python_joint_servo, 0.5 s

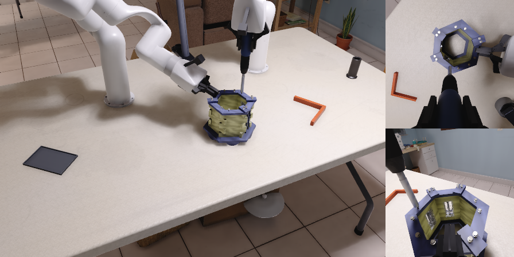R joints 92 -33 -63 167 -171 39 150, 377 -68 916, 73 58 -36, 58 -80 -11, 0. L joints 22 -5 17 106 1 79 -4, 408 36 1087, 0 0 -100, -68 -73 0, 34. Camera 1307 -566 1572, -72 33 -62, 42 91 0
right.servo_j([1.605, -0.584, -1.102, 2.907, -2.983, 0.689, 2.623])
right.gripper.move(0.000)
left.servo_j([0.389, -0.086, 0.299, 1.847, 0.025, 1.376, -0.070])
left.gripper.move(0.034)

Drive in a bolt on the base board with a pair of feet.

right.servo_j([1.625, -0.566, -1.122, 2.905, -2.987, 0.685, 2.639])
left.servo_j([0.387, -0.083, 0.296, 1.844, 0.025, 1.378, -0.074])
left.gripper.move(0.000)
